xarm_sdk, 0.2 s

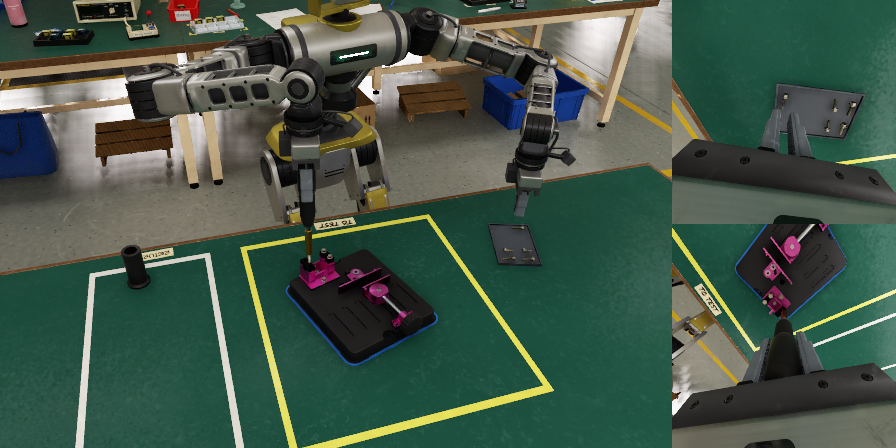R 411 -256 259, 0 -1 -100, 92 -38 0, 34. L 436 271 63, 0 1 -100, 81 -58 0, 12. Base. Camera 1231 -603 841, -72 36 -60, 45 89 0
right.set_servo_cartesian([411.4, -255.7, 259.2, 179.9, 0.4, 67.5])
right.set_gripper_position(265)
left.set_servo_cartesian([435.7, 271.1, 63.3, -179.8, -0.3, 54.2])
left.set_gripper_position(89)
base.move(0.0, 0.0, 0.0)

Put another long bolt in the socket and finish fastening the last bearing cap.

right.set_servo_cartesian([410.7, -254.8, 258.7, 179.9, 0.3, 67.5])
right.set_gripper_position(187)
left.set_servo_cartesian([435.5, 271.1, 63.4, -179.8, -0.3, 54.2])
base.move(0.0, 0.1, 0.0)
